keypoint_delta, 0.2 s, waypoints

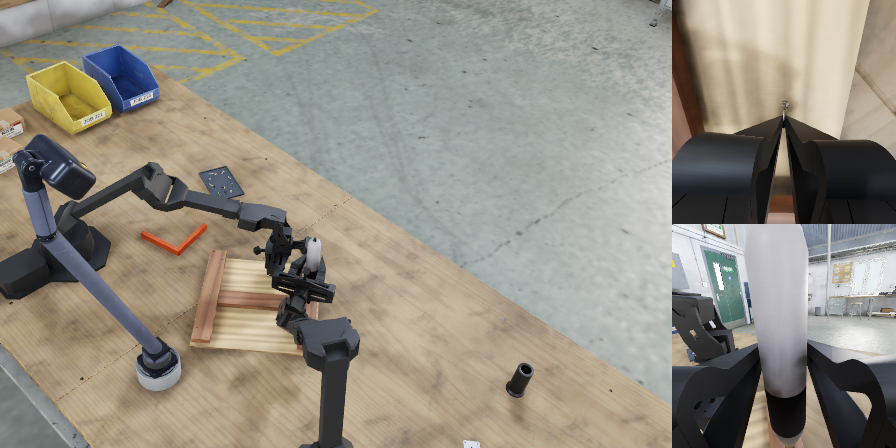R 64 1150 1079, 25 0 97, 97 -1 -25, 32. L -32 1321 1175, -1 100 0, 6 0 100, 2. Camera 1339, 7 69 72, 99 -10 0

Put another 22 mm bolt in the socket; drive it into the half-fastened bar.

R500500500510500497491501502 L500500500499500496500500505
